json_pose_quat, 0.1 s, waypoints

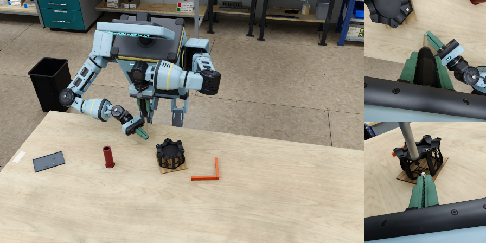R 415 53 838, 49 84 -23, 86 -50 0, 2. L 418 64 1026, -1 0 -100, 0 -100 0, 28. Base. Camera 1744 590 2098, -75 -19 -64, -23 97 -3
{"right": {"position": [0.415, 0.053, 0.838], "rotation": [0.310, -0.681, -0.390, -0.536], "gripper": 0.002}, "left": {"position": [0.418, 0.064, 1.026], "rotation": [0.001, -1.000, 0.000, 0.007], "gripper": 0.028}, "base": [0.000, 0.000, 0.000]}

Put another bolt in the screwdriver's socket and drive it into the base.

{"right": {"position": [0.415, 0.052, 0.837], "rotation": [0.304, -0.687, -0.395, -0.529], "gripper": 0.000}, "left": {"position": [0.418, 0.064, 1.027], "rotation": [0.000, -1.000, 0.003, 0.004], "gripper": 0.000}}
